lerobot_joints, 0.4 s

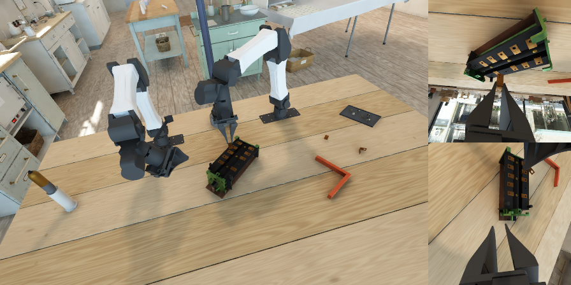R joints -3 8 99 75 55 30, 327 -200 153, 0 57 -82, 55 69 48, 22. L joints 63 14 86 59 121 50, 290 -25 143, 60 -4 -80, 12 99 5, 13. Camera 820 -148 682, -70 9 -70, 23 97 -11
{"right_j1.pos": -3.3, "right_j2.pos": 7.6, "right_j3.pos": 99.2, "right_j4.pos": 75.2, "right_j5.pos": 55.4, "right_j6.pos": 29.5, "right_grip.pos": 29, "left_j1.pos": 63.3, "left_j2.pos": 14.5, "left_j3.pos": 86.0, "left_j4.pos": 59.0, "left_j5.pos": 121.1, "left_j6.pos": 49.5, "left_grip.pos": 18}

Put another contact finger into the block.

{"right_j1.pos": -3.4, "right_j2.pos": 7.6, "right_j3.pos": 99.2, "right_j4.pos": 75.2, "right_j5.pos": 55.4, "right_j6.pos": 29.3, "right_grip.pos": 29, "left_j1.pos": 59.4, "left_j2.pos": 24.9, "left_j3.pos": 71.4, "left_j4.pos": 73.5, "left_j5.pos": 119.4, "left_j6.pos": 71.0, "left_grip.pos": 16}
